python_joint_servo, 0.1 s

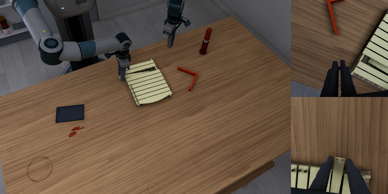R joints 82 0 -101 91 -98 85 11, 509 104 43, 0 -10 -100, -99 13 -1, 34. L joints 69 68 -65 114 -95 98 75, 516 416 167, 0 0 -100, 51 -86 0, 6. Torso joints 681. Base. Camera 1363 -197 1133, -50 27 -82, 46 89 2
right.servo_j([1.426, -0.006, -1.760, 1.594, -1.714, 1.483, 0.189])
right.gripper.move(0.034)
left.servo_j([1.205, 1.179, -1.129, 1.997, -1.658, 1.719, 1.314])
left.gripper.move(0.006)
torso.move(0.681)
base.move(0.000, 0.000, 0.000)

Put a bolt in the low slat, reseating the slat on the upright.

right.servo_j([1.429, -0.031, -1.763, 1.563, -1.702, 1.502, 0.190])
left.servo_j([1.205, 1.180, -1.129, 1.998, -1.659, 1.718, 1.314])
left.gripper.move(0.003)
